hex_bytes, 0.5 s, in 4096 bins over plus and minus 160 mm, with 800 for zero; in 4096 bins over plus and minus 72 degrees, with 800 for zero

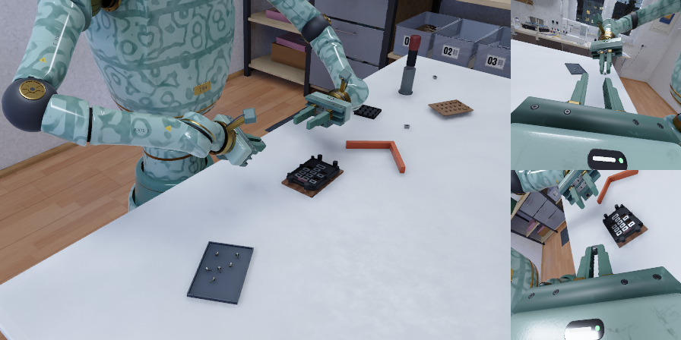R 6 557 943, 58 49 66, 55 37 -75, 9. L 117 538 1016, -67 0 -75, -75 0 67, 28. Base. Camera 1446, 0 55 83, 100 0 0

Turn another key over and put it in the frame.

A6786EA13897A7B5D5F0D800800800800800800BED800800800
